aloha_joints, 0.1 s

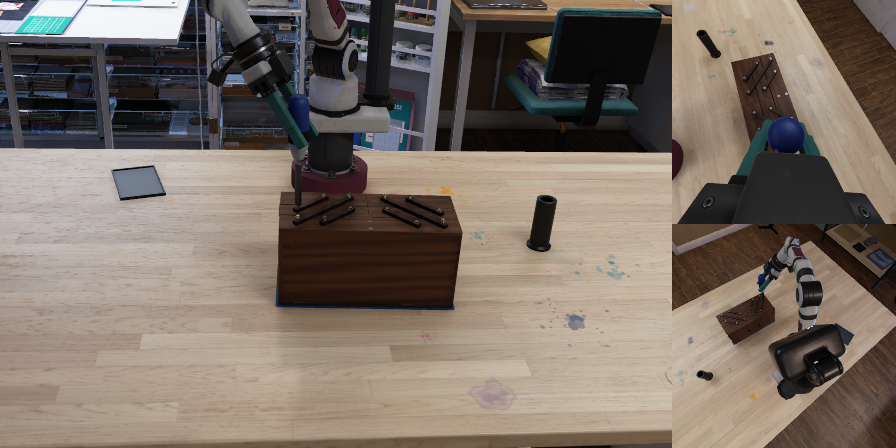R joints 30 24 85 9 93 -132, 429 -83 293, 25 52 -82, 90 -43 0, 35. Camera 1669 -161 808, -87 9 -48, 8 100 4
[0.520, 0.419, 1.475, 0.157, 1.618, -2.300, 0.44]

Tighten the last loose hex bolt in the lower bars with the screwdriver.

[0.520, 0.421, 1.491, 0.166, 1.593, -2.301, 0.31]
